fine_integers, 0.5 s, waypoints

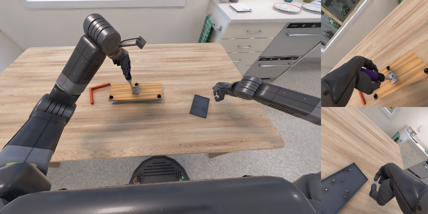R 469 -346 56, 0 1 -100, 99 -11 0, 1, tips 18 35 107, 18 59 107, 6 43 74, -10 40 66, -22 39 59. L 535 130 204, -8 5 -100, -100 -2 8, 23, tips 15 -27 123, 24 -66 125, 6 -65 124, -10 -43 56, -22 -41 51. Base. Head -3 53. Camera 108 -7 555, 53 -3 -85, -6 -100 0
46892,-34607,5621,-23393,-20899,-60,115,1772,3494,10665,1824,5912,10747,622,4305,7413,-995,4049,6564,-2164,3867,5931,53542,13011,20418,22326,-21821,-1450,2304,1548,-2718,12337,2416,-6558,12463,590,-6486,12417,-1004,-4251,5618,-2191,-4148,5096,0,0,0,-590,9224

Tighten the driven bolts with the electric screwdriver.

46882,-34552,5649,-23399,-20907,-60,58,1772,3502,10665,1825,5866,10805,612,4304,7421,-997,4065,6538,-2151,3860,5926,53668,15803,20214,21292,-20950,416,804,1763,-4886,11629,2252,-5510,12163,536,-5548,12068,-1013,-4230,5586,-2153,-4143,5113,-4,1,-2,-592,9224
